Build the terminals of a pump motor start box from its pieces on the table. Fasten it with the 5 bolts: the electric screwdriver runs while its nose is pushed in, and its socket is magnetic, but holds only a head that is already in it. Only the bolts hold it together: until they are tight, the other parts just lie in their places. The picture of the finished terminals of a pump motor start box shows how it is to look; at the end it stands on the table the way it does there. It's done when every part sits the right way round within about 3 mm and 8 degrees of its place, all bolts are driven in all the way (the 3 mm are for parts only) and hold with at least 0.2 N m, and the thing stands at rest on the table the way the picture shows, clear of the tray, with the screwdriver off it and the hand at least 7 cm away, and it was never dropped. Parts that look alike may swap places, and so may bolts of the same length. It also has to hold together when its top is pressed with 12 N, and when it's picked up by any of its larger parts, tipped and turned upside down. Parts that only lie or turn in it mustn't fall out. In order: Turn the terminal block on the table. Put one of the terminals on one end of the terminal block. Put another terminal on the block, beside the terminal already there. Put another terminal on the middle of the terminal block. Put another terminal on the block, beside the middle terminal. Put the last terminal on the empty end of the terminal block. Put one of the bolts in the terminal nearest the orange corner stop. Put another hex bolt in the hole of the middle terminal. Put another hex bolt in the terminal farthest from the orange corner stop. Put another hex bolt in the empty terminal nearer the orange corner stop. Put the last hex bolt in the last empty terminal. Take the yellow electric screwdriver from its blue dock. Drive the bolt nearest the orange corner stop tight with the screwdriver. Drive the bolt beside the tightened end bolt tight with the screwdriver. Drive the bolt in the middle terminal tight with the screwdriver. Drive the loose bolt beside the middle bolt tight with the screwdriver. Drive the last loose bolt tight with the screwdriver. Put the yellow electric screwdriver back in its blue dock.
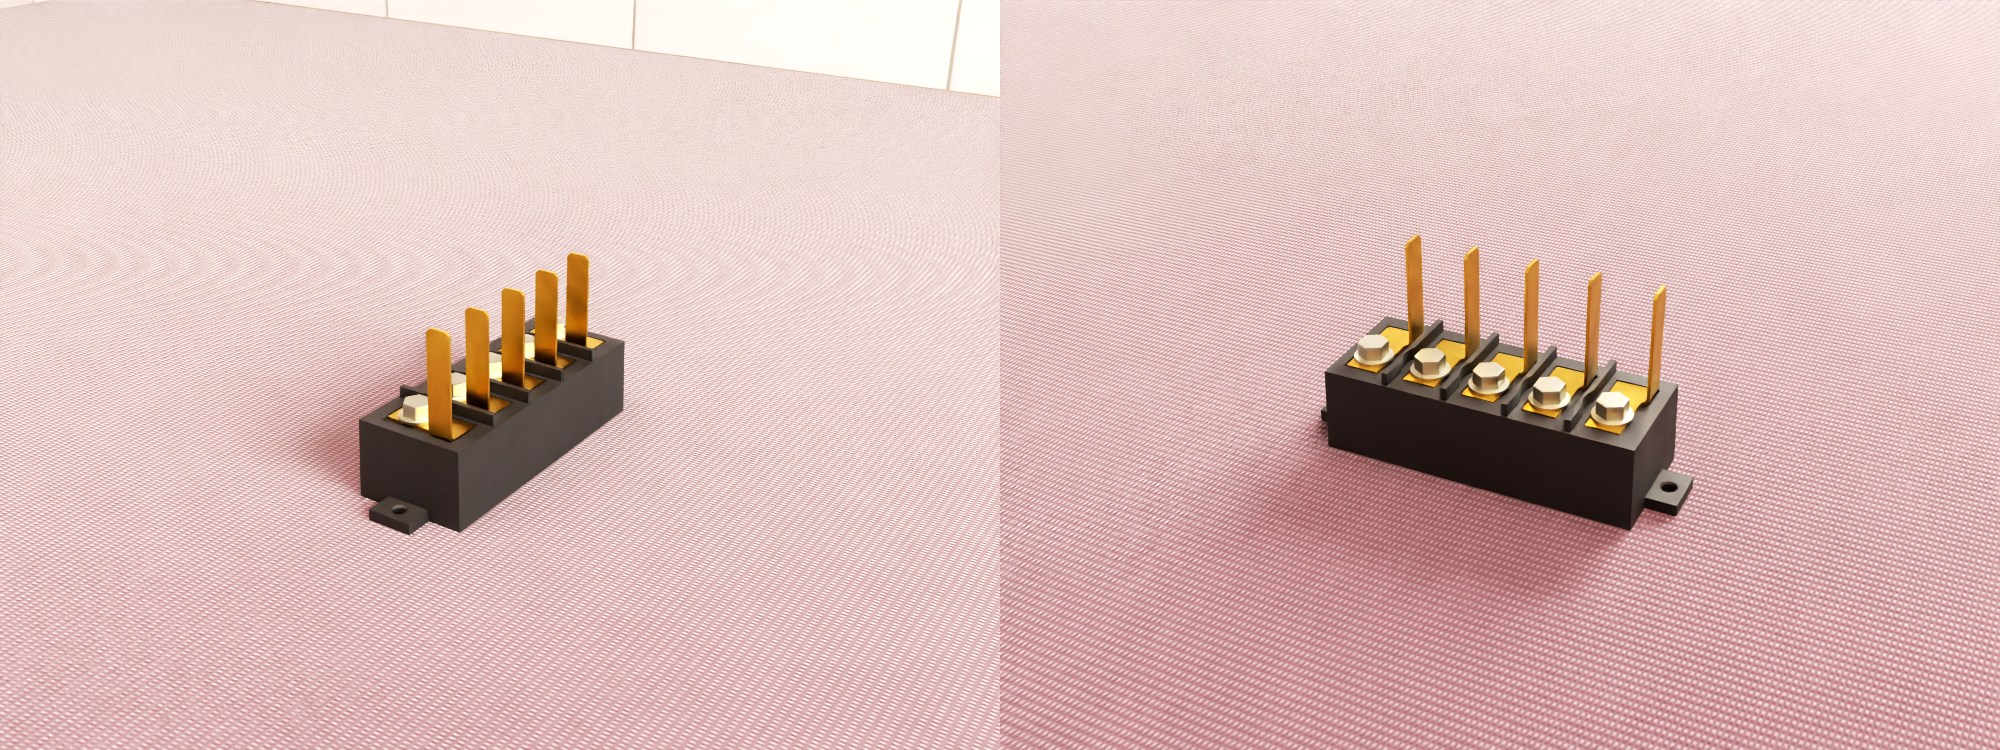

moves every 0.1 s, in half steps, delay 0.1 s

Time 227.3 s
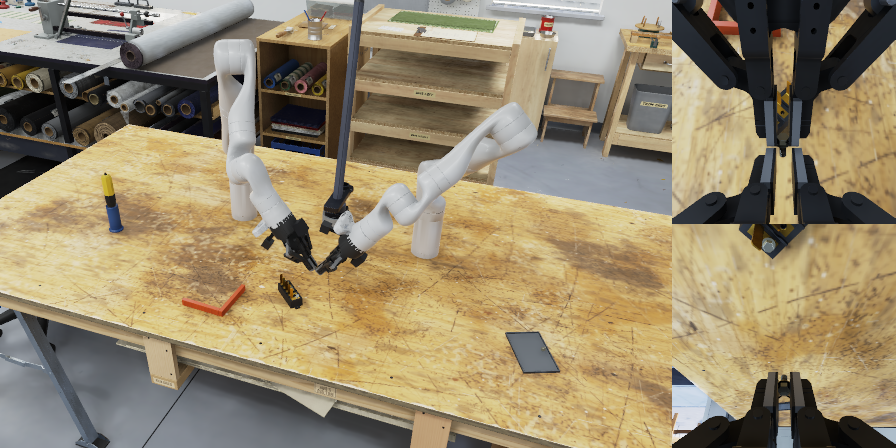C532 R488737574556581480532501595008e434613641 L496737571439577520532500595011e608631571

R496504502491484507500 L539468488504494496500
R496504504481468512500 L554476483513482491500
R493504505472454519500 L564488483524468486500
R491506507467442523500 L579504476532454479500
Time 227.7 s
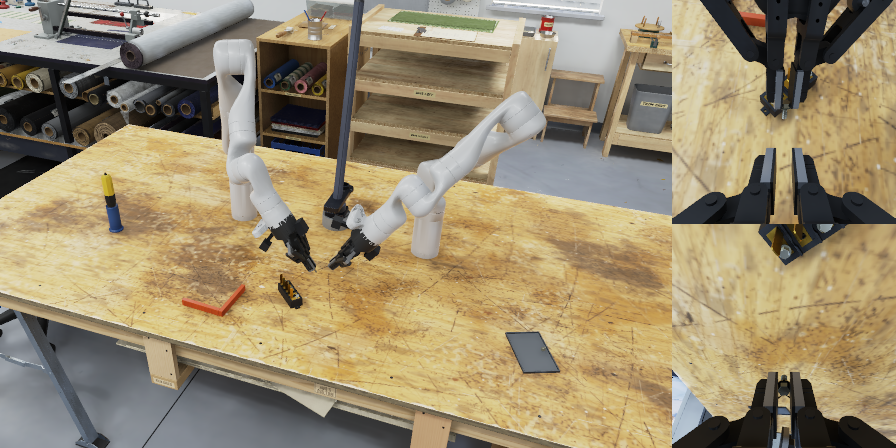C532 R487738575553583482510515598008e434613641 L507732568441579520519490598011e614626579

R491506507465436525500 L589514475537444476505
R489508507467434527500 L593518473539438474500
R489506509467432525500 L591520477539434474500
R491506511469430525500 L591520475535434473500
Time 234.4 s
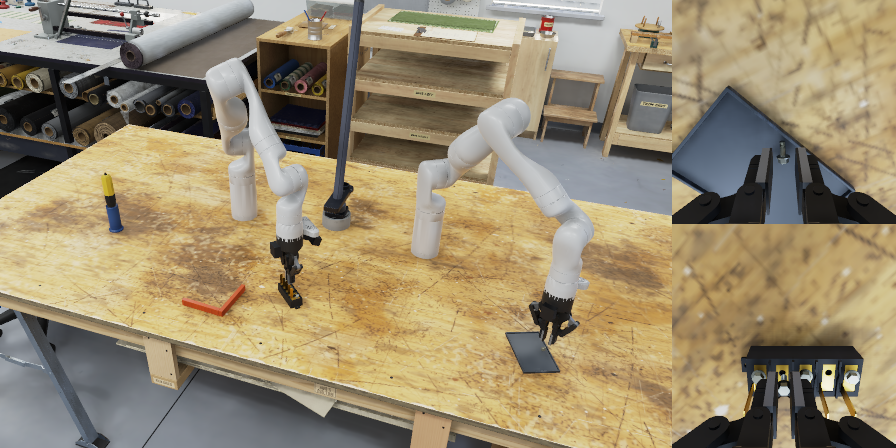C532 R473758586500600500545500411008e431625626 L644763530505600495572493431016e599627572

L489518491489494489500
L496516496495498493500
L498514498
L498510498
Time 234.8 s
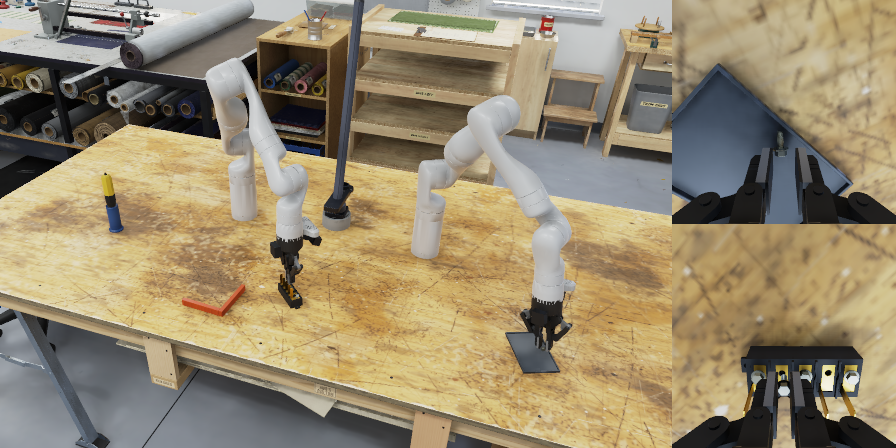C532 R473758586500600500545500411008e431625626 L642766528513599489574483434016e595627571

L502504500
hold
hold
L500500500498500500493
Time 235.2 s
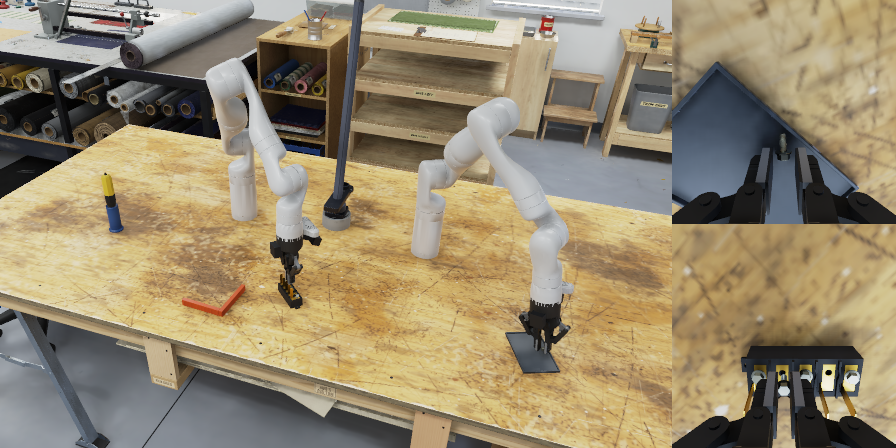C532 R473758586500600500545500411008e431625626 L642767528513599489574483434016e595627571

hold
L500498500500500500500
hold
hold
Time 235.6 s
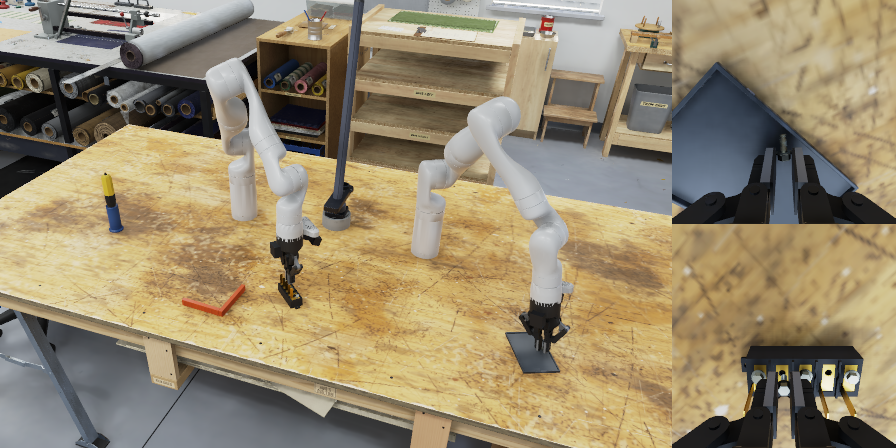C532 R473758586500600500545500411008e431625626 L642767528513598488574483434011e596627571

L500500500500500500497
L498498500
L492496501
L486496503
L481498504
L479500504
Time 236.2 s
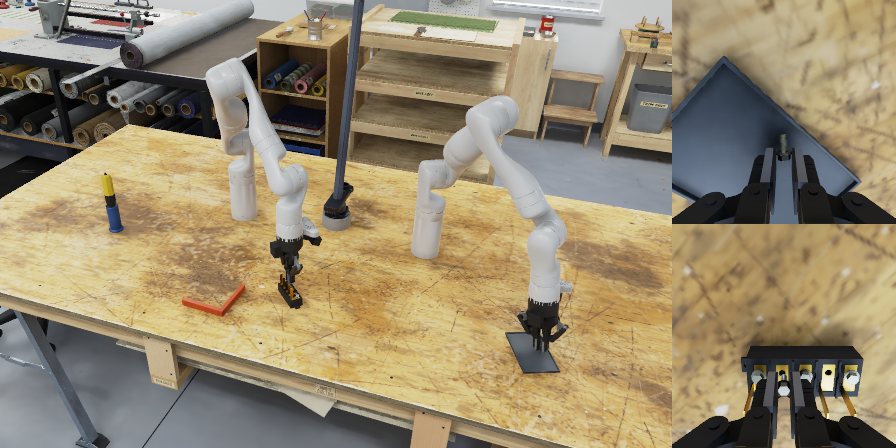C532 R473758586500600500545500411008e431625626 L640767528513598488574483434011e594626572

L484502502
L492506503
L498506502
L498504500500500500504
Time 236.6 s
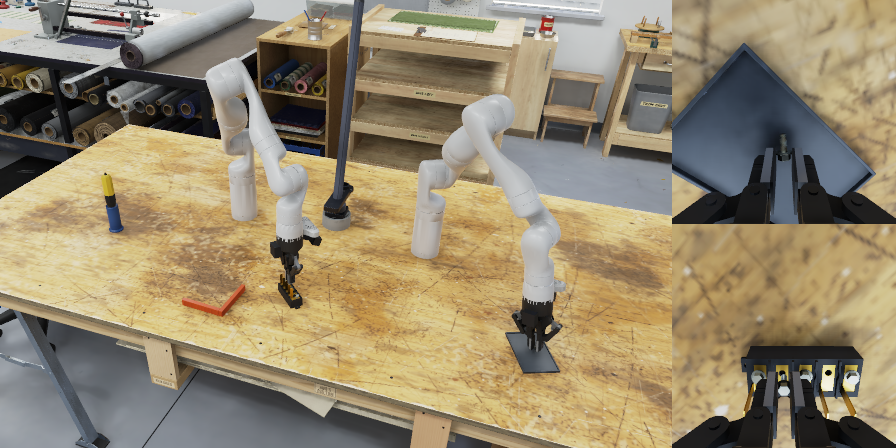C532 R473758586500600500545500411008e431625626 L637767529513598488574483435011e592626572

L500500498
hold
hold
hold
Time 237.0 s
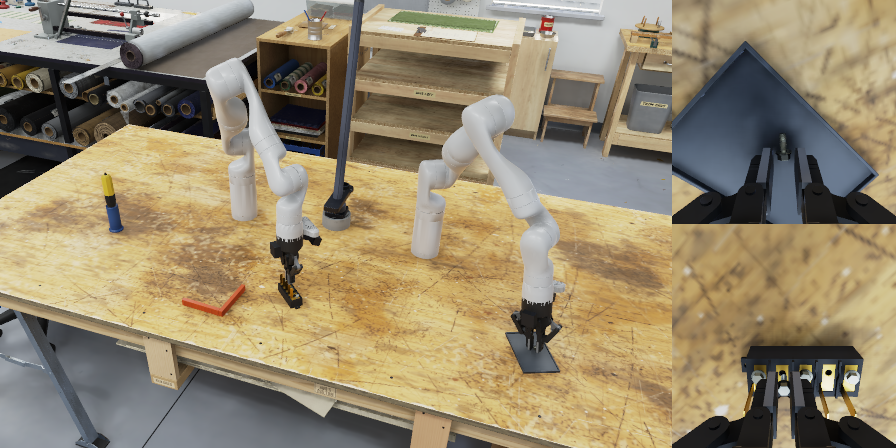C532 R473758586500600500545500411008e431625626 L637767528513598488574482435015e592626572

L500496500
L502492500
L504484502502500502500
L507482507507500507500
L513484511513500513500
